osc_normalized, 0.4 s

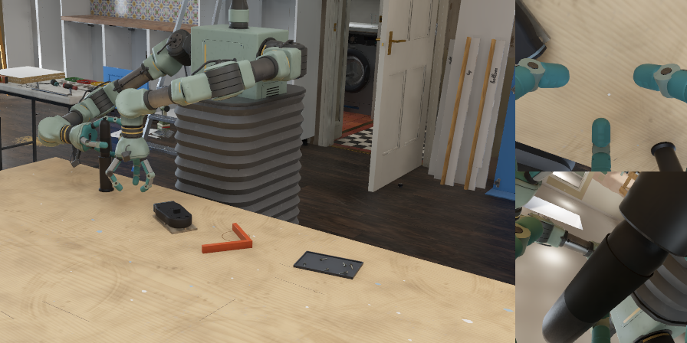R 397 -187 165, -26 96 0, -96 -26 -1, 102, tips 0 -61 148, 50 29 149, -50 29 149. L 499 -3 80, 1 -1 -100, 91 -42 1, 59, tips 0 38 139, 32 -19 139, -33 -19 139. Base. Camera 1771 1352 689, -78 -56 -29, -59 81 3

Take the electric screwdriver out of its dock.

[-0.040, 0.135, -0.009, 0.000, 0.000, 0.000, -0.70, 0.000, 0.007, 0.002, -0.007, -0.005, 0.001, 0.007, -0.005, 0.002, 0.000, 0.000, 0.000, 0.000, 0.000, 0.000, 0.17, 0.000, 0.000, 0.000, 0.000, 0.000, 0.000, 0.000, 0.000, 0.000, 0.000, 0.000, 0.000]
